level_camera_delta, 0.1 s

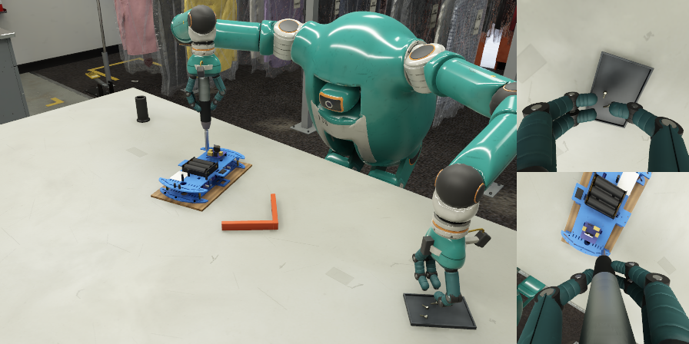R -150 471 1260, -2 100 -1, -100 -2 -4, 21, tips 0 -19 145, 12 19 146, -12 18 146. L 324 623 666, 0 100 0, 16 0 -99, 14, tips 0 16 129, 12 -15 131, -12 -15 131. Base. Camera 651, 0 48 88, 100 0 0

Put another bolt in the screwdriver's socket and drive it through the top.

R499516501501500499485t500527487i500479491m500481492 L498500499500500500501t500500500i500500500m500500500
